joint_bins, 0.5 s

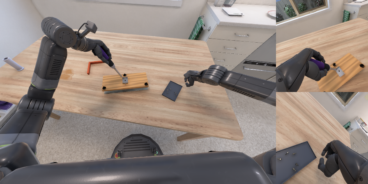R joints 77 75 -89 116 44 -55 63, 471 -352 57, 0 0 -100, 99 -12 0, 1, tips 17 36 106, 18 59 108, 7 44 74, -10 40 66, -21 39 60. L joints 59 32 -30 106 55 -92 45, 534 132 223, -7 -36 -93, -99 11 3, 22, tips 16 -27 124, 23 -63 124, 6 -67 124, -10 -42 57, -22 -42 51. Torso joints 242. Base. Head -3 53. Camera 108 -5 556, 53 -3 -85, -6 -100 0

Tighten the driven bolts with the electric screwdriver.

128 128 128 128 128 128 128 2 128 128 128 128 128 128 128 128 128 128 128 128 128 128 128 128 128 128 128 128 128 128 20 127 128 129 128 128 128 128 128 128 128 128 128 128 128 128 128 128 128 128 128 128
